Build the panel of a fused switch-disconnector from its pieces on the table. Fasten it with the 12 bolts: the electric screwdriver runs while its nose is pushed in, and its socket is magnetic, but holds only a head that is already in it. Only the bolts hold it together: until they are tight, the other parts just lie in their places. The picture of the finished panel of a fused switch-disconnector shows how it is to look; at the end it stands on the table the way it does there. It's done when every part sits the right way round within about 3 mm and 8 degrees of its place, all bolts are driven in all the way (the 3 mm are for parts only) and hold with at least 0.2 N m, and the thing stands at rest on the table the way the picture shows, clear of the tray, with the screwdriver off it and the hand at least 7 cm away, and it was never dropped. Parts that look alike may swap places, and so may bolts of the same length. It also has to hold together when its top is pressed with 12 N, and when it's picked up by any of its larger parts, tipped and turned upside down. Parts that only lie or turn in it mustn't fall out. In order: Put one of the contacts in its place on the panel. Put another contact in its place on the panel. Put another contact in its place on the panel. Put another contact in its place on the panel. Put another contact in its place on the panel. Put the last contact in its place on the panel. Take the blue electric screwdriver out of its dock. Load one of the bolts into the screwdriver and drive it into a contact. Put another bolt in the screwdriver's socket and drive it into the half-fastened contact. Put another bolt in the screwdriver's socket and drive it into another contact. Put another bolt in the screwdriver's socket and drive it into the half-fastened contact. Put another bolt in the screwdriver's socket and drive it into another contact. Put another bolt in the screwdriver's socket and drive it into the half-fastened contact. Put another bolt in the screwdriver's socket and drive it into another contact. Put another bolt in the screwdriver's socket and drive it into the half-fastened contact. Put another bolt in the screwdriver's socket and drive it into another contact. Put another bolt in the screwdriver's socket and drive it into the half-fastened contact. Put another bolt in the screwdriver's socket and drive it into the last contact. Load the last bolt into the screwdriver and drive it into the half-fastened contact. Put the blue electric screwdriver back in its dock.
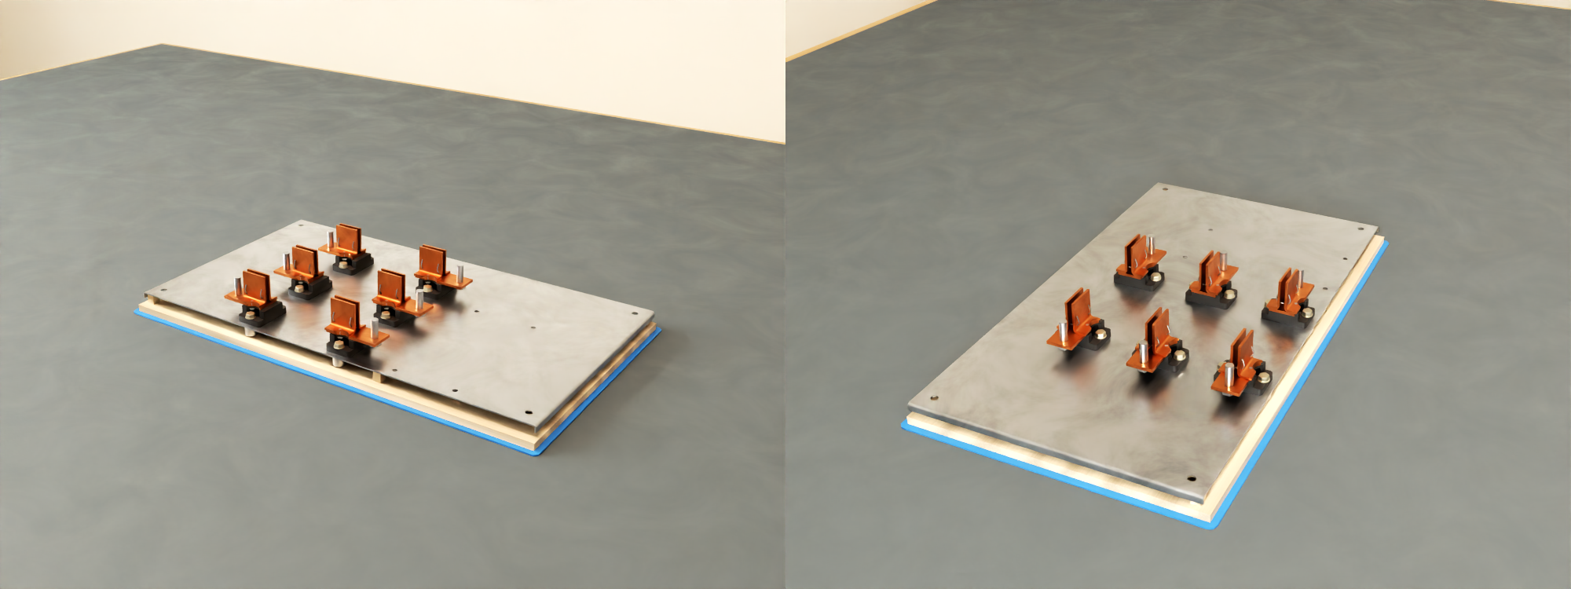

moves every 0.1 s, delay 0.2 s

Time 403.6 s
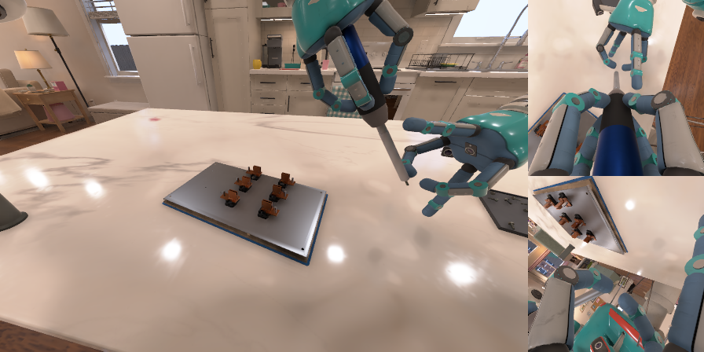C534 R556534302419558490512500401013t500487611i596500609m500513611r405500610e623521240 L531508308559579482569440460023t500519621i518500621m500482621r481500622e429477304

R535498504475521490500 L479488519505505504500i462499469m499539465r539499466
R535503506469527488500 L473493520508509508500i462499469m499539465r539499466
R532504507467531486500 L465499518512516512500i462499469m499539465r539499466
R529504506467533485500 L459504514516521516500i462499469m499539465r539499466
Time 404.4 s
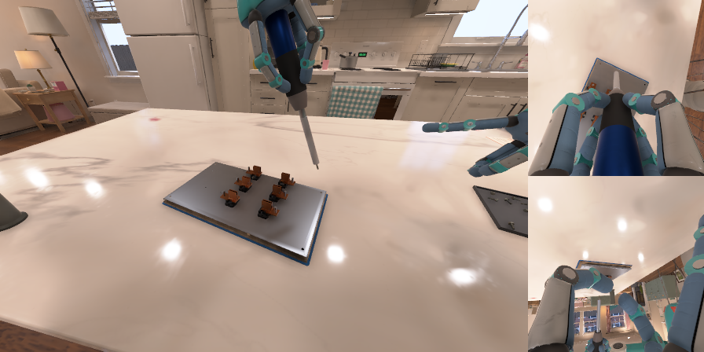C534 R583535306434575493439441447013t500487611i596500609m500513611r405500610e634506239 L505507322529595491559475424023t500519621i518500621m500482621r481500622e422466304

R519502504474539486500 L471512507507518514500i462499469m499539465r539499466
R519502504475540487500 L479514504505513510500i462499469m499539465r539499466
R519501504478540488500 L488513502502507506500i462499469m499539465r539499466
R518501503480539488500 L496510500i462499469m499539465r539499466
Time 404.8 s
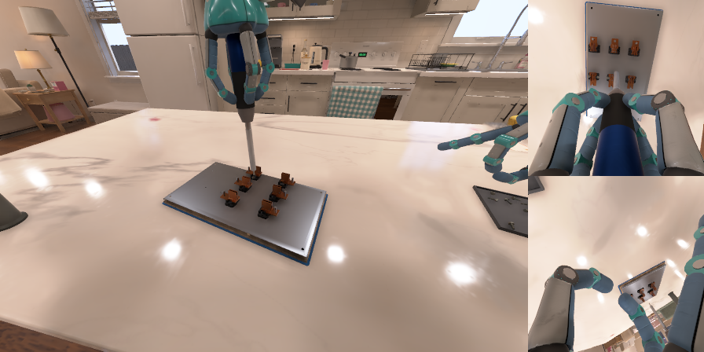C534 R593538308449586494416451524013t500487611i596500609m500513611r405500610e636500240 L489514327503600499535498406023t500519621i518500621m500482621r481500622e420464304

R518501503481541488500 L501506499i462499469m499539465r539499466
R519502503482543488500 L500503499i462499469m499539465r539499466
R519502504483545488500 L500500499501500500500i462499469m499539465r539499466
R519502503485545488500 Li462499469m499539465r539499466
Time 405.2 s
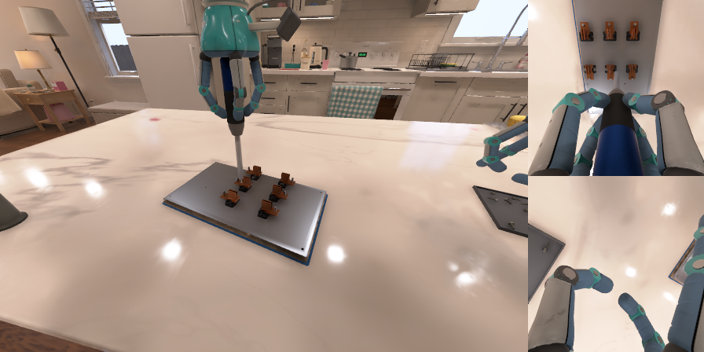C534 R600539309460592496437476574013t500487611i596500609m500513611r405500610e638496241 L488518327501600499533499405023t500519621i518500621m500482621r481500622e420466304

R519501503487546488500 Li462499469m499539465r539499466
R520502503488547489500e503491501 Li462499469m499539465r539499466
R520502504490547489500 L500498499i462499469m499539465r539499466
R519502504492547489500 L500498499i462499469m499539465r539499466
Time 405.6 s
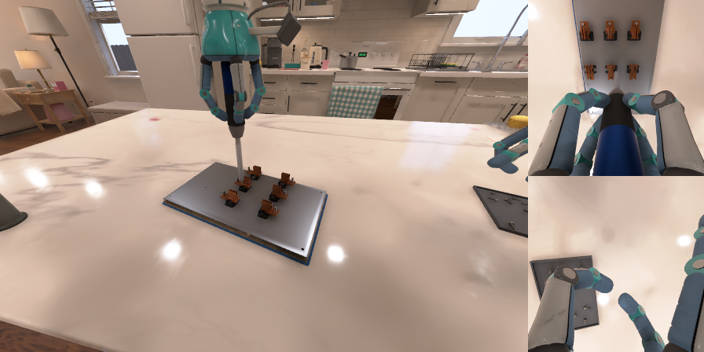C534 R609541310474597498497502600013t500487611i596500609m500513611r405500610e639492242 L488519327500600500532500405023t500519621i518500621m500482621r481500622e420466304

R519501503494548489500 Li462499469m499539465r539499466
R519502503496547489500 Li462499469m499539465r539499466
R521503504497543490500 Li462499469m499539465r539499466
R524504505499537492500 Li462499469m499539465r539499466
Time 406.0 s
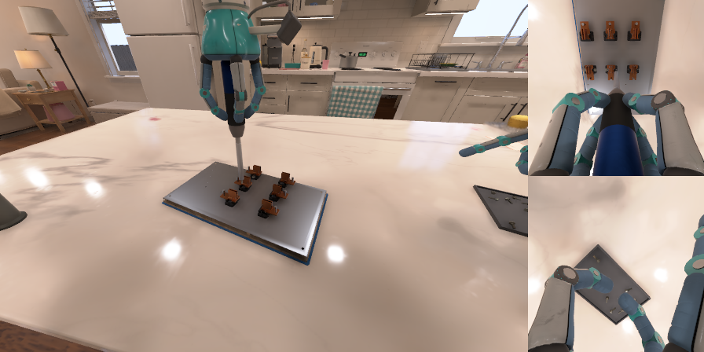C534 R618542312489599499563507577013t500487611i596500609m500513611r405500610e639491242 L488518327501600500532500405023t500519621i518500621m500482621r481500622e420466304

R530507506500526495500 Li462499469m499539465r539499466
R535509506500515497500 Li462499469m499539465r539499466
R532512506 Li462499469m499539465r539499466
R525513505 Li462499469m499539465r539499466
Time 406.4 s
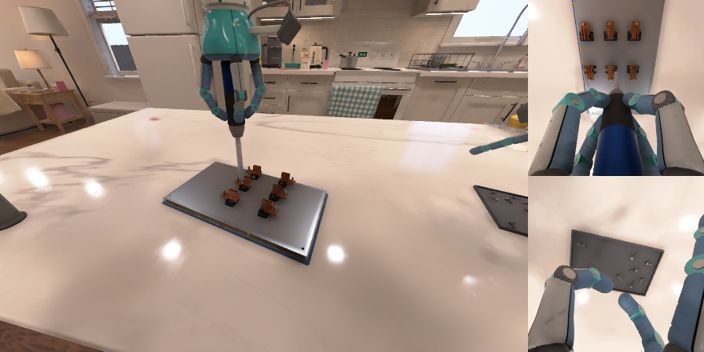C534 R631546315499600500592501538013t500487611i596500609m500513611r405500610e638491243 L488518327501600500532500405023t500519621i518500621m500482621r481500622e420466304

R514511503 Li462499469m499539465r539499466
R507507500 Li462499469m499539465r539499466
Li462499469m499539465r539499466
R500500499 Li462499469m499539465r539499466
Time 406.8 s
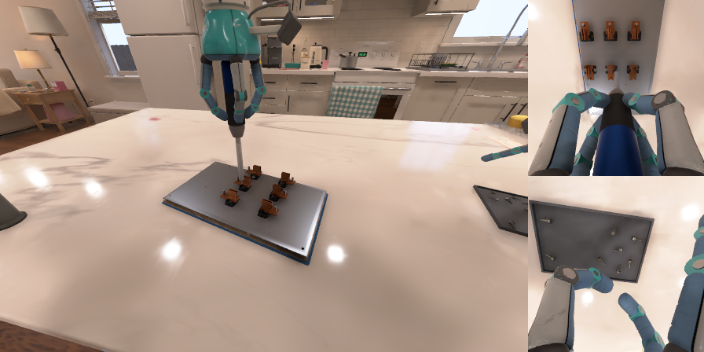C534 R638551317500600500593500537013t500487611i596500609m500513611r405500610e637493245 L488518327501600500532500405023t500519621i518500621m500482621r481500622e420466304

Li462499469m499539465r539499466
Li462499469m499539465r539499466
R500498499500501500500 Li462499469m499539465r539499466
Li462499469m499539465r539499466
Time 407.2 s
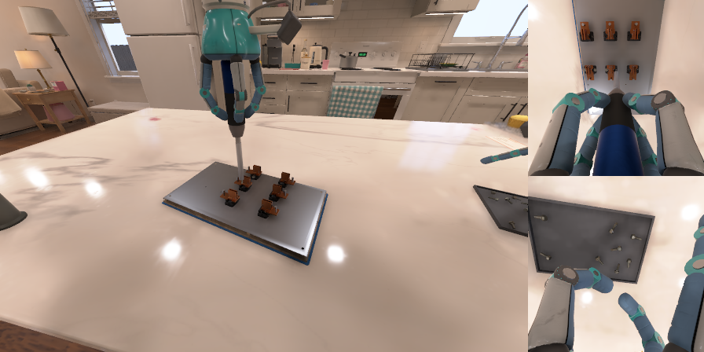C534 R639552317500600500593500537013t500487611i596500609m500513611r405500610e637493245 L488518327501600500533500405023t500519621i518500621m500482621r481500622e420466304

Li462499469m499539465r539499466
Li462499469m499539465r539499466
Li462498469m499539465r539499466
Li462498469m499539465r539499466
Li462498469m499539465r539499466
Li462498469m499539465r539499466
Li462498469m499539465r539499466
Li462498469m499539465r539499466
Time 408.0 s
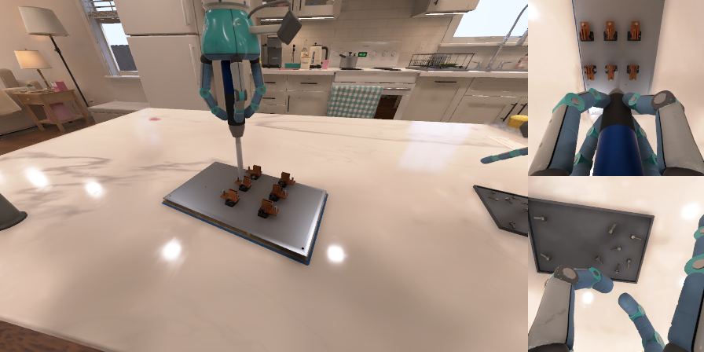C534 R639551317500600500593500537013t500487611i596500609m500513611r405500610e637493245 L488518327501600500532500405023t500519621i518500621m500482621r481500622e420466304

Li462498469m499539465r539499466
Li462498469m499539465r539499466
Li462498469m499539465r539499466
Li462498469m499539465r539499466
Li462498469m499539465r539499466
Li462498469m499539465r539499466
Li462498469m499539465r539499466
Li462498469m499539465r539499466
Li462498469m499539465r539499466
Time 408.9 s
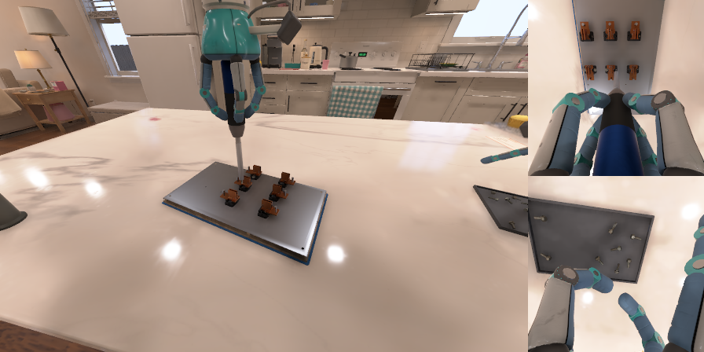C534 R639551317500600500593500537013t500487611i596500609m500513611r405500610e637493245 L488518327501600500532500405023t500519621i518500621m500482621r481500622e420466304

Li462498469m499539465r539499466
Li462498469m499539465r539499466
Li462498469m499539465r539499466
Li462498469m499539465r539499466
Li462498469m499539465r539499466
Li462498469m499539465r539499466
Li462498469m499539465r539499466
Li462498469m499539465r539499466
Li462498469m499539465r540498466
Li462498469m499539465r540498466
Li462498469m499539465r539498466
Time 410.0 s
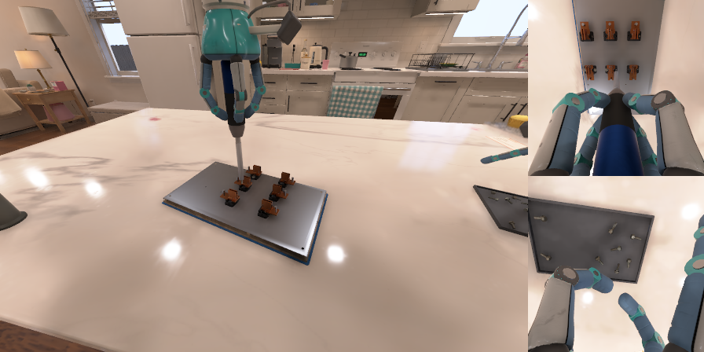C534 R639551317500600500593500537013t500487611i596500609m500513611r405500610e637493245 L488518327501600500532500405023t500519621i518500621m500482621r481500622e420466304

Li462498469m499539465r539498466
Li462498469m499539464r539498466
Li462498469m499539464r539498466
Li462498469m499539464r539498466
Li462498469m499539465r540498466
Li462498469m499539465r540498466
Li462498469m499539464r539498466
